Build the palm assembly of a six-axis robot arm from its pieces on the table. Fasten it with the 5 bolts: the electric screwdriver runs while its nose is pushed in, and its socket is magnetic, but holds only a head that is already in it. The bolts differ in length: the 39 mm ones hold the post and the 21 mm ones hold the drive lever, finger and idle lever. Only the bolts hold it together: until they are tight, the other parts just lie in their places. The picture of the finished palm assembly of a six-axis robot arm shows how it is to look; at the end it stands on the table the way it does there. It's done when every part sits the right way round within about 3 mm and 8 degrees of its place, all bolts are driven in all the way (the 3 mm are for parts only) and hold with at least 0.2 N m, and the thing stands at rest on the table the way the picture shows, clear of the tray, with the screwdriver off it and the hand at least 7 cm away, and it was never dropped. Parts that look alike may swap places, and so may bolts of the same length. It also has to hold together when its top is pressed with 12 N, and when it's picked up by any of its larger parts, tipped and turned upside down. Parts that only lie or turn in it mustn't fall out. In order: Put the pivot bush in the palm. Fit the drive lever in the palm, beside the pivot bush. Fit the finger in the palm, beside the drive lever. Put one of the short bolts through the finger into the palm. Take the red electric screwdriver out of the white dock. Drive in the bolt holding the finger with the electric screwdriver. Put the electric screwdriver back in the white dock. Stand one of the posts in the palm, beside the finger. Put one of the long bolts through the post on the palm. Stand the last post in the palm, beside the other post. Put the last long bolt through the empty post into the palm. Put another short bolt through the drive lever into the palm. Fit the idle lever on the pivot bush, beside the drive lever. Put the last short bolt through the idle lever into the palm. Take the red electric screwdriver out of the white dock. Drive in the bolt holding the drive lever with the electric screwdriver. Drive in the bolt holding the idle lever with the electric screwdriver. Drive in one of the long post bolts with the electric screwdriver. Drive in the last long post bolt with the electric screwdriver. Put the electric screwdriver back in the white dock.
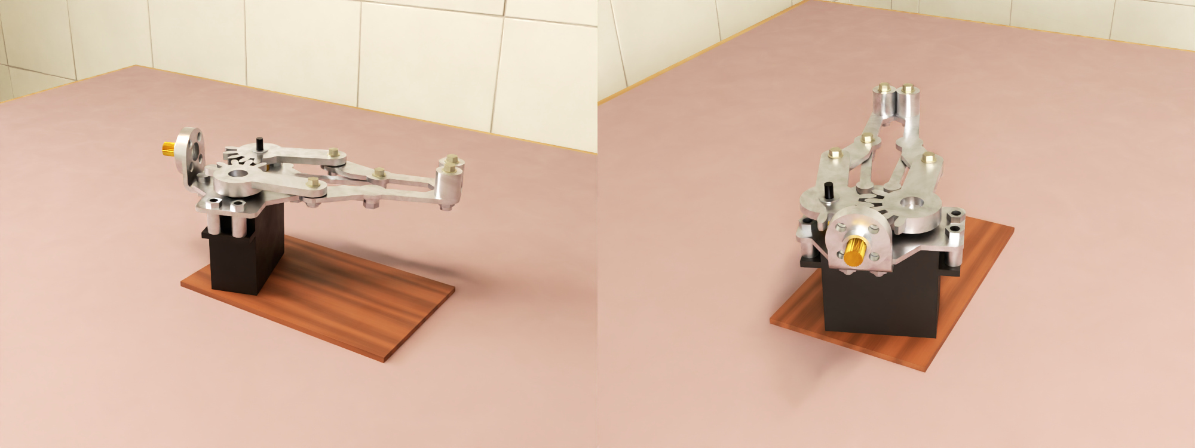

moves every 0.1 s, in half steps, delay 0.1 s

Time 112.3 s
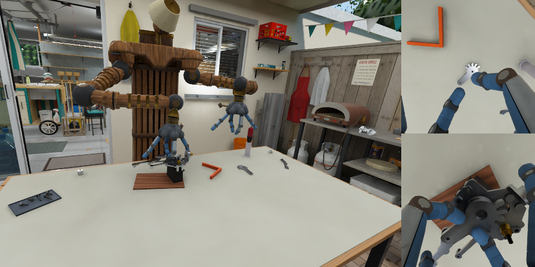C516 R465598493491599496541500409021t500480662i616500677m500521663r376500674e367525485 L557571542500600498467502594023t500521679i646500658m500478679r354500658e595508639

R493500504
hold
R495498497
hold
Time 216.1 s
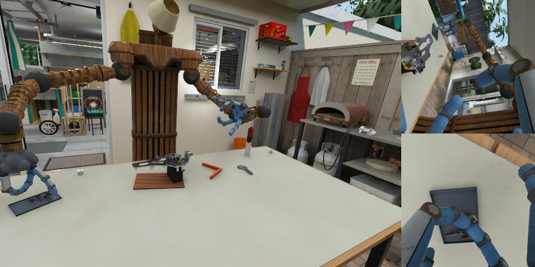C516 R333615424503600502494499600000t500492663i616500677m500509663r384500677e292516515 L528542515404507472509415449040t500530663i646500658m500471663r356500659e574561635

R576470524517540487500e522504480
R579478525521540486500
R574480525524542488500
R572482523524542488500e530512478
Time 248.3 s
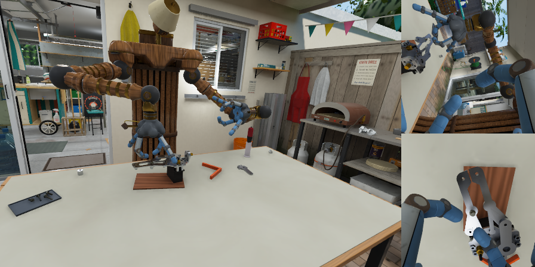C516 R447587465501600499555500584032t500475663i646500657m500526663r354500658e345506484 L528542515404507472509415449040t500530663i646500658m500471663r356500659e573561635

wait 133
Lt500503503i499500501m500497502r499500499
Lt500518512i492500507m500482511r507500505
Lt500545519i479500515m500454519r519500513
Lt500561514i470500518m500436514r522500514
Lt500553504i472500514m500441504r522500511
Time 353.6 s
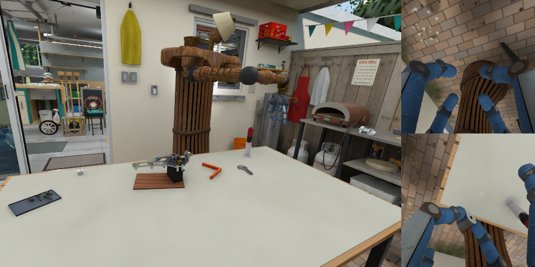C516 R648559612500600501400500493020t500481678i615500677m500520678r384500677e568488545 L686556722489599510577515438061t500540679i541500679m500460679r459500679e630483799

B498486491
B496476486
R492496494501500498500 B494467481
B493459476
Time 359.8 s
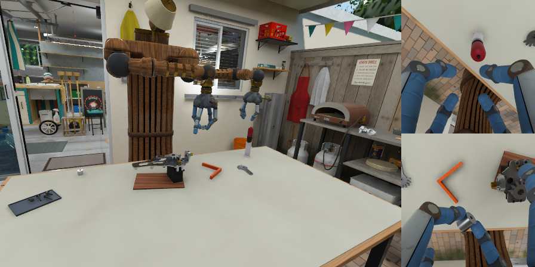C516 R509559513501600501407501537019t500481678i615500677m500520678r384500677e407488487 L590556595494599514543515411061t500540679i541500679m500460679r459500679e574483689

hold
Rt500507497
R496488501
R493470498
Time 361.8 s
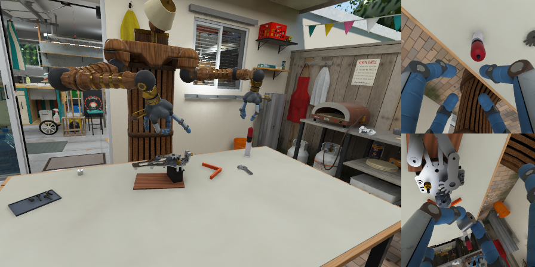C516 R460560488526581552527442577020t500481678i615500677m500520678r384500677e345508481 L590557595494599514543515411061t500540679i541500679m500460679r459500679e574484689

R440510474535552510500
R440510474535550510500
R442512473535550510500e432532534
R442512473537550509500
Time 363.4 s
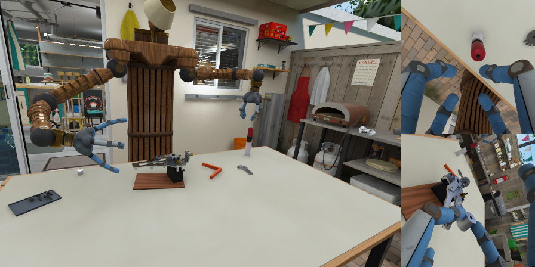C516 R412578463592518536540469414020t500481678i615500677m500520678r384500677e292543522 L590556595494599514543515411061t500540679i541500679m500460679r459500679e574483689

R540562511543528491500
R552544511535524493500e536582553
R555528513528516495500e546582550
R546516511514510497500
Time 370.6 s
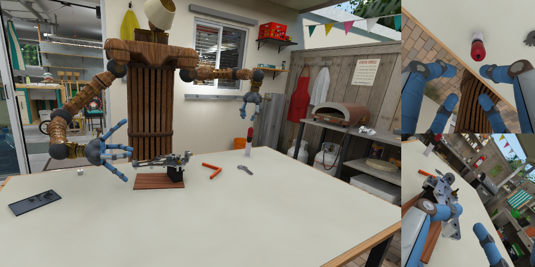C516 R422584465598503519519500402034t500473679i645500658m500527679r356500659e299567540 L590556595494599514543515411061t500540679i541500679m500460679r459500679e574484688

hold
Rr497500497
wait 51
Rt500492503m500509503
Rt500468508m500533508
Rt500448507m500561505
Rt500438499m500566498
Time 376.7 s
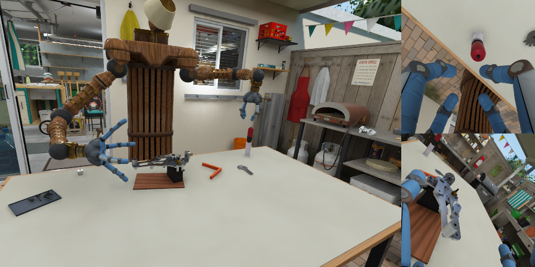C516 R422584465598503519519500402190t500396681i646500657m500606680r356500660e299567540 L590556595494599514543515411061t500540679i541500679m500460679r459500679e574484688

Rt500497499
hold
Rt500501500
hold
hold
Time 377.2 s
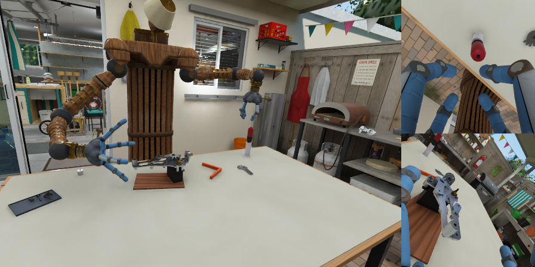C516 R422584465598503519519500402195t500390679i646500657m500610679r356500660e299567540 L590556595494599514543515411061t500540679i541500679m500460679r459500679e574484688

R494498500t500505500m500496500r498500498
R484492494t500510500m500490500e494488493
R470492489492500502500t500512500m500488500
R456504482477498508500t500510500m500488500
R447514476463496516500t500507500m500488500
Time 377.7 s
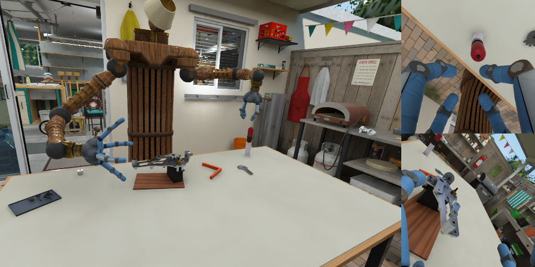C516 R419583463598504519519498402180t500400679i646500657m500600679r357500661e297565539 L590556595494599514543515411061t500540679i541500679m500460679r459500679e574483688

R442518473449494519500t500505500m500488500e473462484
R440520474443490521500t500505500m500488500
R442518475442488523500t500507500m500488500
R449516476444484524500t500508500m500488500
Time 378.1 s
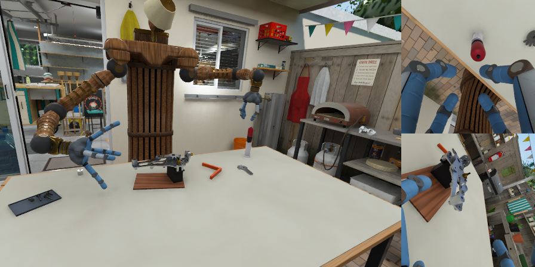C516 R407587457596523518526466409157t500408679i646500657m500585679r358500661e292558537 L590556595494599514543515411061t500540679i541500679m500460679r459500679e574483688

R451516479446480524500t500508500m500488500e480456476
R453514479446478524500t500508500m500488500
R456514480446476524500t500508500m500488500
R456514480449472525500t500509500m500488500e486458479
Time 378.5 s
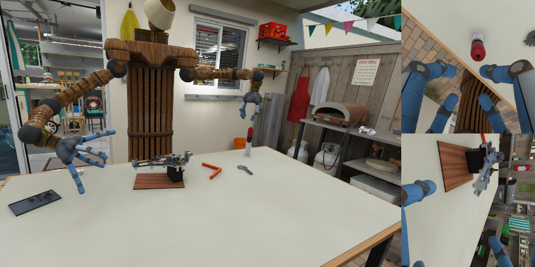C516 R396592452587547516545438436132t500419679i646500657m500570679r358500661e288550533 L590556595494599514543515411061t500540679i541500679m500460679r459500679e574483689

R456514480453470524500t500509500m500488500
R458514482454466524500t500509500m500488500e490456476
R459514484455464526500t500511500m500488500
R458514482457462527500t500512500m500488497
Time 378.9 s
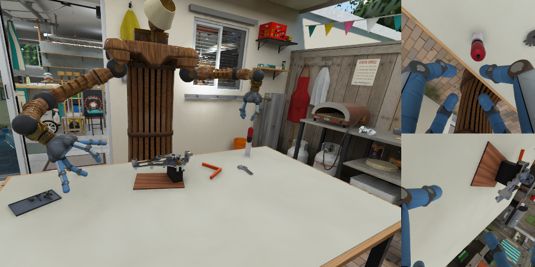C516 R386596447574566513567430476106t500430679i646500657m500556679r358500661e285542529 L590556595494599514543515411061t500540679i541500679m500460679r459500679e574483689

R458514482459460527500t500512500m500488492
R460514481461458526500t500512500m500489490e497456472
R458514482466456527500t500512500m500489487
R456516480468454529500t500512495m500488491
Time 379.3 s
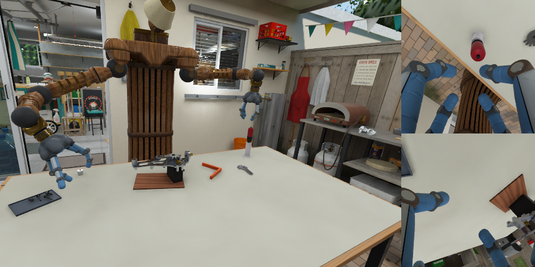C516 R376601443555583509580444521075t500445679i646500657m500540672r358500661e283533524 L590556595494599514543515411061t500540679i541500679m500460679r459500679e574484689

R456516480470452528500t500512490m500489495
R456516480474452527500t500511489m500490499e507458471
R453518479476450529500t500512489m500488500
R451520477479448530500t500511493m500495499
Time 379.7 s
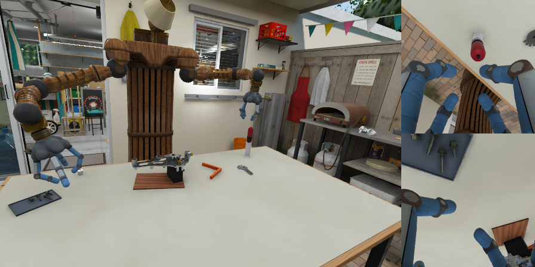C516 R366605438534594505574470560046t500461670i646500657m500527663r358500661e284525519 L590556595494599514543515411061t500540679i541500679m500460679r459500679e574484689

R447522476483448531500t500508496m500494499e517462469
R446520474487452530500t500505499
R449522476490458527500t500504500
R458526482493466520500t500504500
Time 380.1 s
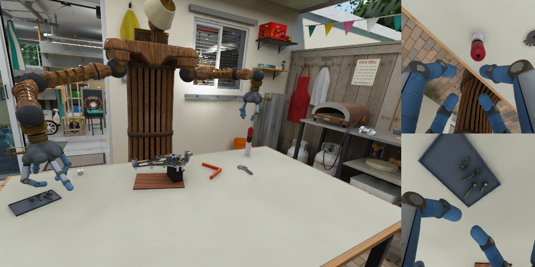C516 R353610432511599502548493588026t500473663i646500657m500519663r358500661e287517513 L590556595494599514543515411061t500540679i541500679m500460679r459500679e574483689

R470528489495482512500t500506500
R482526494497494505500t500505500
Rt500505500
Rt500501499i499500501m500497499
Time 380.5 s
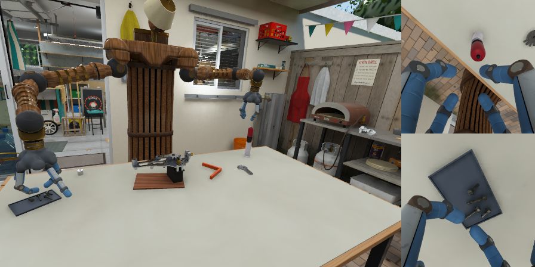C516 R346616428501600499532500595019t500479663i646500657m500518662r358500661e289517511 L590556595494599514543515411061t500540679i541500679m500460679r459500679e574483689

Rt500502498i496500504m500494497r500499500
R499500502t500501500i501500500m500500501r495500496
hold
Rr497500497
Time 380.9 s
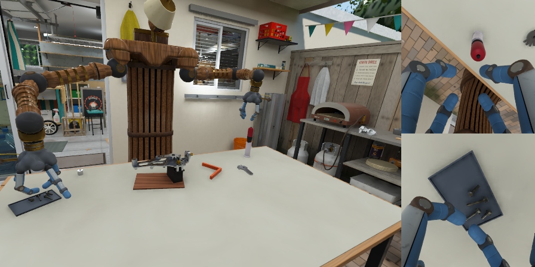C516 R346616428501600499532501595013t500482662i644500659m500514661r357500661e289517511 L590556595494599514543515411061t500540679i541500679m500460679r459500679e574483689

Rr499500499
Rm500501500
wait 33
R501508506
R503520514
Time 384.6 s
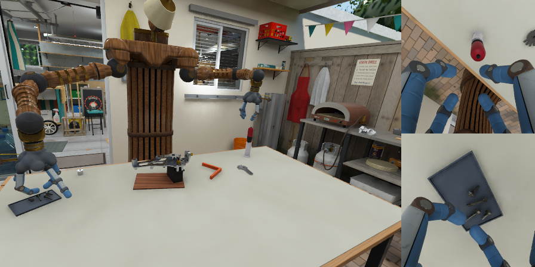C516 R346616428501600499533501595016t500482663i646500658m500517663r354500657e289517511 L590556595494599514543515411061t500540679i541500679m500460679r459500679e574483689

R502526518500502500500e502510501
R502524516
R501520512
R501520510
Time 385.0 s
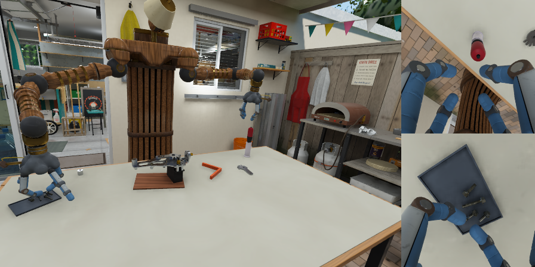C516 R347622431501600499533501594016t500482663i646500658m500517663r354500657e289519512 L590556595494599514543515411061t500540679i541500679m500460679r459500679e574483689

R500518506
R499516502
R500512500
R500510500
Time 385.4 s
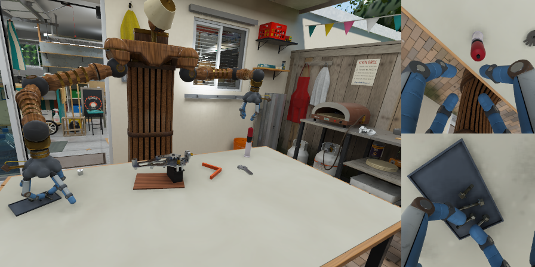C516 R347626432501600499533501594016t500482663i646500658m500517663r354500657e290522512 L590556595494599514543515411061t500540679i541500679m500460679r459500679e574483689

R500506502
R499504502
hold
hold
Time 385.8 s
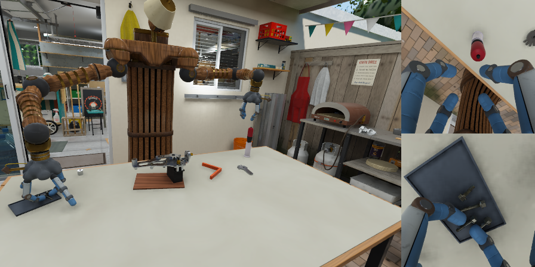C516 R347628432501600499533501594015t500482662i646500658m500517663r354500657e290523512 L590556595494599514543515411061t500540679i541500679m500460679r459500679e574483689

Rt500503501m500496500
Rt500504501m500495500
Rt500504501m500495500
Rt500505500m500495500
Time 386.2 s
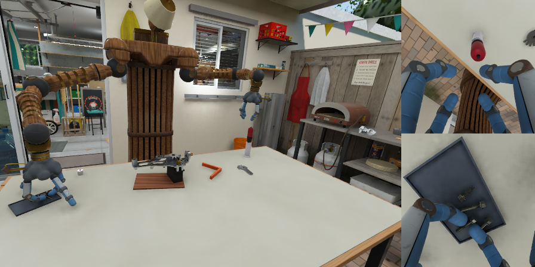C516 R347628432501600499533501594012t500484663i646500658m500516663r354500657e290523512 L590556595494599514543515411061t500540679i541500679m500460679r459500679e574483689

Rt500505500m500495500
Rt500505500m500495500
Rt500500499m500499499
Rt500502497i498500502m500496496r503500502
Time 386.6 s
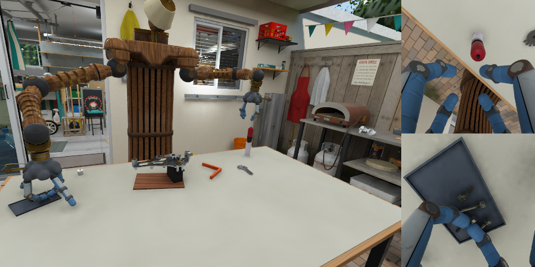C516 R347628432501600499533501594000t500490664i646500658m500510664r354500657e290523512 L590556595494599514543515411061t500540679i541500679m500460679r459500679e574483689

Ri494500505m500495495r507500506
Rt500503498i492500506r508500506
Ri492500506r508500506
Ri492500506r508500506
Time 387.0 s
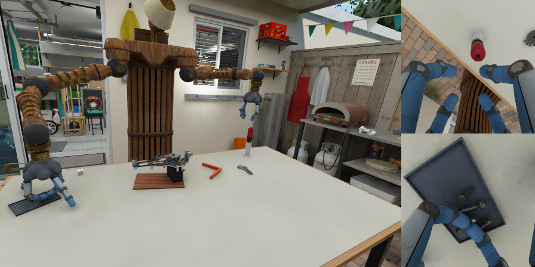C516 R347628432501600499533501594000t500490662i642500661m500509662r358500661e290523512 L590556595494599514543515411061t500540679i541500679m500460679r459500679e574483689

Ri492500506r508500505
Ri492500505r508500505
Rt500503498i492500505r508500505
Ri492500505r507500504
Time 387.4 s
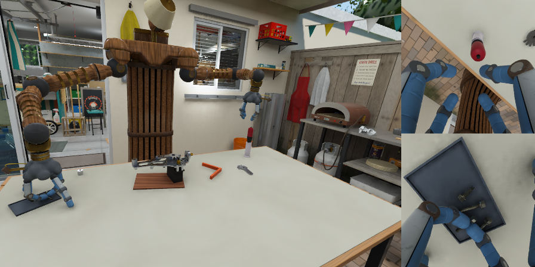C516 R347628432501600499533501594000t500491662i631500669m500509662r370500669e290523512 L590556595494599514543515411061t500540679i541500679m500460679r459500679e574483689

R500498502i492500505r508500504
R500494502i492500504r508500504
R500490502
R498486500i495500503r505500503
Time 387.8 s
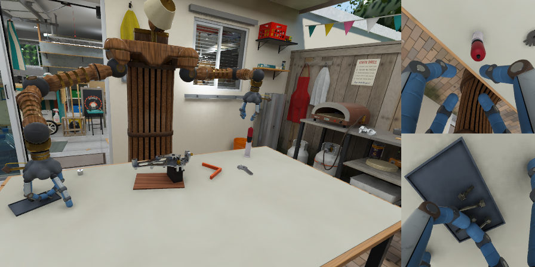C516 R347627432501600499533501594000t500491662i625500672m500509662r376500672e290522512 L590556595494599514543515411061t500540679i541500679m500460679r459500679e574483689

R498484500i496500502
R498484500
R499486502r501500501
R499488502
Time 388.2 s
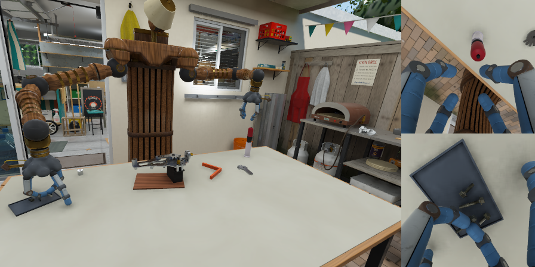C516 R347624432501600499533501594000t500491662i620500675m500509662r381500675e289521512 L590556595494599514543515411061t500540679i541500679m500460679r459500679e574483689

R500492502
hold
hold
hold
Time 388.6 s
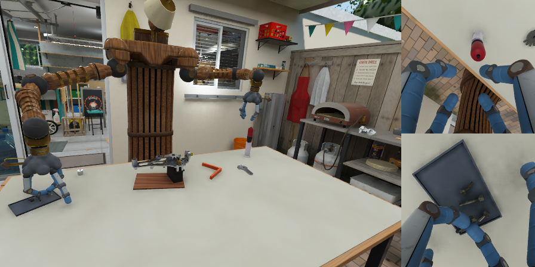C516 R348622432501600499533501594000t500491662i618500676m500509662r381500676e289520513 L590556595494599514543515411061t500540679i541500679m500460679r459500679e574483689

hold
hold
R498498500
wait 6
Rm500496498
hold
hold
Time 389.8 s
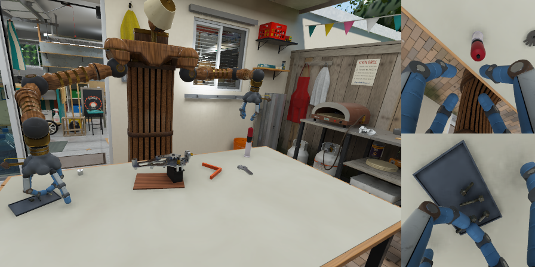C516 R347622432501600499533501594000t500491662i618500676m500509662r381500676e289520512 L590556595494599514543515411061t500540679i541500679m500460679r459500679e574483689

hold
hold
hold
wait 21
R499492502
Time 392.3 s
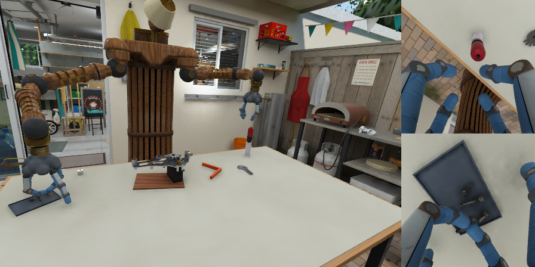C516 R347622432501600499533501594000t500491662i618500676m500509663r381500676e289520512 L590556595494599514543515411061t500540679i541500679m500460679r459500679e574483689

R500476502500502500500e499482494
R509460504503506497500
R523450509508516492500
R536452513513526486500
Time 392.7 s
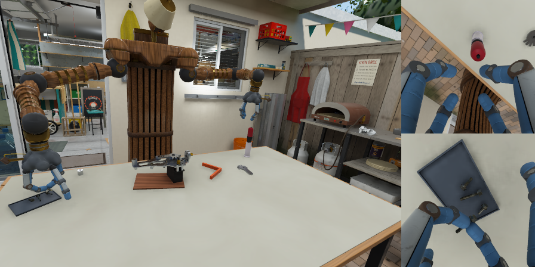C516 R349616433502600501537498593000t500491662i618500676m500509663r381500676e288517512 L590556595494599514543515411061t500540679i541500679m500460679r459500679e574483689

R545458515519532485500
R550466516521532486500e518504483
R547472515521532486500
R545474513521532486500t500504497
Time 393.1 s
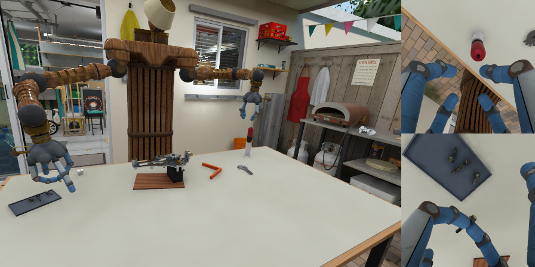C516 R360608436514598512557482580000t500491662i618500676m500509663r381500676e290517510 L590556595494599514543515411061t500540679i541500679m500460679r459500679e574484689

R543474516524532488500
R541478514524532490500e521510486
R538480513524532490500
R538480513526530489500
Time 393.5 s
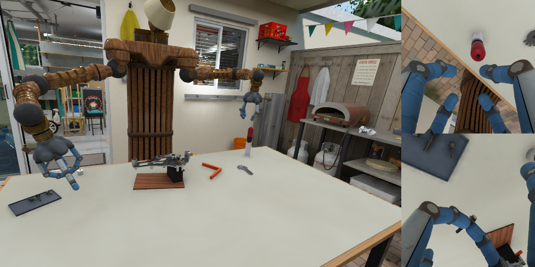C516 R370602440527593524573464559000t500491662i618500676m500509663r381500676e293520508 L590556595494599514543515411061t500540679i541500679m500460679r459500679e574484689

R536478513527530491500
R536478513527530493500e521508486
R536478513530528495500
R536482513530526495500
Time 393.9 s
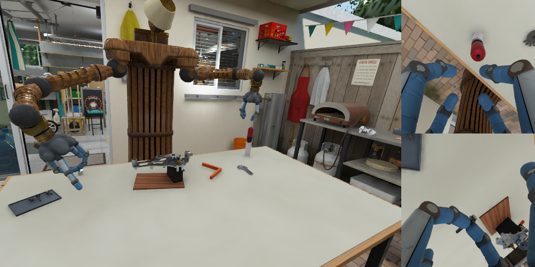C516 R379597443539586535581451531000t500491662i618500676m500509663r381500676e297522506 L590556595494599514543515411061t500540679i541500679m500460679r459500679e574483689

R536482513530526495500
R536480513532526496500
R534480514532524496500e523510486
R534482514532524498500
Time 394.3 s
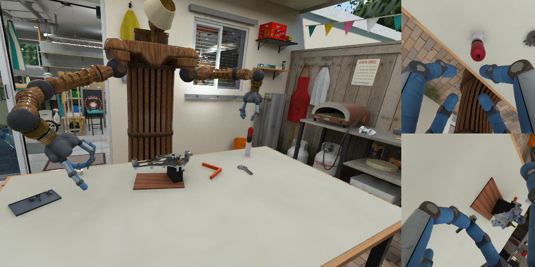C516 R387593446549575545583445502000t500491662i618500676m500509663r381500676e302525504 L590556595494599514543515411061t500540679i541500679m500460679r459500679e574483689

R536482513532524498500
R536480513534522497500
R536480513535520499500
R536480513535518499500e530510486
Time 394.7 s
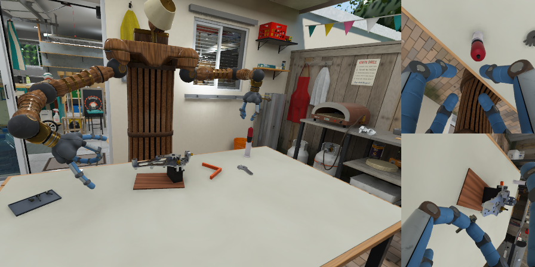C516 R396588449558562553581448473000t500491662i618500676m500509663r381500676e306528502 L590556595494599514543515411061t500540679i541500679m500460679r459500679e574484689

R537482515537518501500
R539482517537518501500
R542484518537516501500
R542484518538514503500e529516491
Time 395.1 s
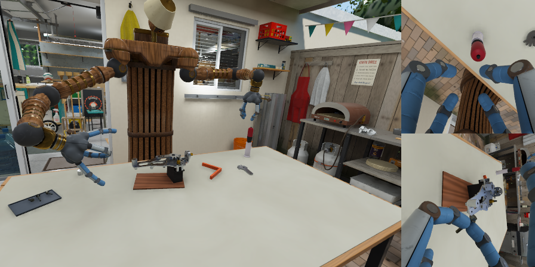C516 R405584452565547560576460449000t500491662i618500676m500509663r381500676e311531501 L590556595494599514543515411061t500540679i541500679m500460679r459500679e574483689

R547486521538512503500
R547486523538512503500
R548490527540510502500e526524497
R550494533538508503500m501496497
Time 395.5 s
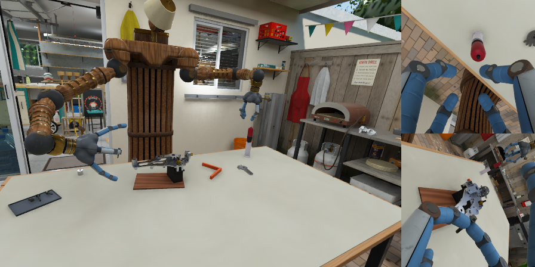C516 R416580457570530565571481433000t500491662i618500676m500509663r381500676e316536500 L590556595494599514543515411061t500540679i541500679m500460679r459500679e574483689

R551502539536508503500e526544512
R547506538529506501500e526554520
R536508534516502500500
R523506525m500496497
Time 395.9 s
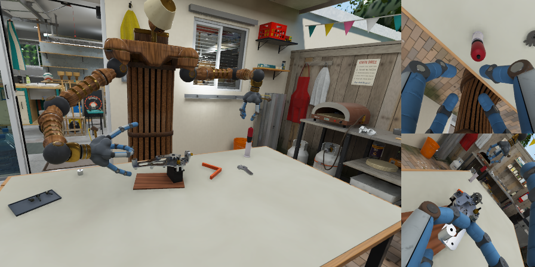C516 R427581465572516568568500427000t500491662i618500676m500509663r381500676e320544502 L590556595494599514543515411061t500540679i541500679m500460679r459500679e574483689

hold
hold
R496498501
hold
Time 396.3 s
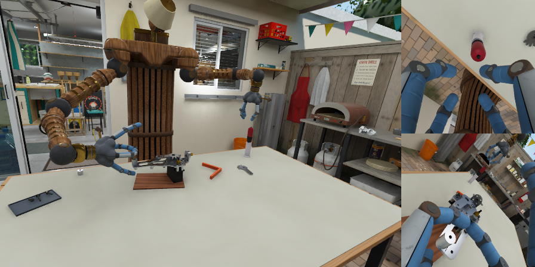C516 R429581467572515568568500427000t500491662i618500676m500509662r381500676e321546503 L590556595494599514543515411061t500540679i541500679m500460679r459500679e574483689

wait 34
R496504501501500498500
R496510499503500497500
R496512499503500497500
R496512499503500497500
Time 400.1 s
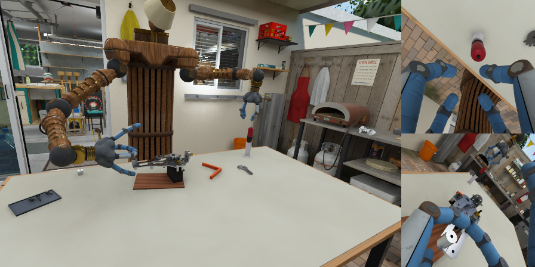C516 R429583467572513568568501427000t500491662i618500676m500509662r381500676e322547503 L590556595494599514543515411061t500540679i541500679m500460679r459500679e574483689

R496510501501500498500
R499506502
R499502502
R496502501
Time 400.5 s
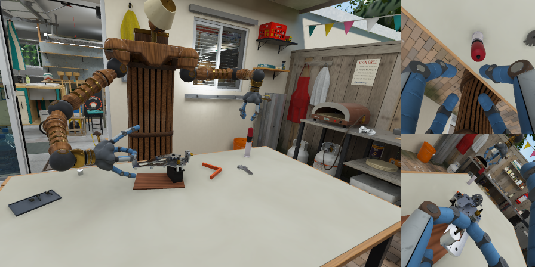C516 R429585466572511568568500427000t500491662i618500676m500509662r381500676e324549504 L590556595494599514543515411061t500540679i541500679m500460679r459500679e574483689

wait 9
Rm499496497
hold
R498500500
R500504500501500498500
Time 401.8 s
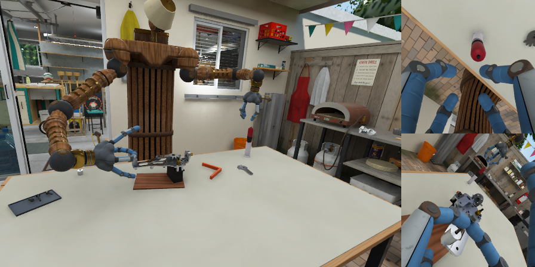C516 R429585466572512568568500427000t500491662i618500676m500509662r381500676e324549504 L590556595494599514543515411061t500540679i541500679m500460679r459500679e574483689

R500504500506500492500
R496504501510500489500t500503498m500496498
R494504501508500490500t500501499m500498499
R496502501506500492500t500499500m500501500
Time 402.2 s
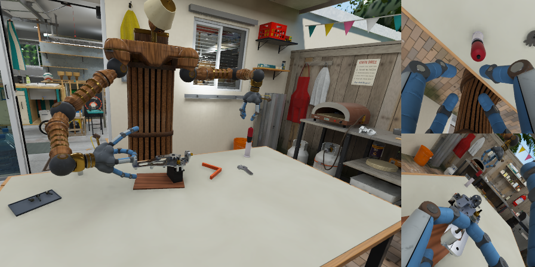C516 R429586466573505568568500427000t500491662i618500676m499509663r381500676e327552504 L590556595494599514543515411061t500540679i541500679m500460679r459500679e574483689

R496502501505500495500
R496504499505500495500t500498500m500502500
R494504500t500498500i502500499m500503500r498500499
R496502499501500498500t500499500i509500495m500501500r491500495
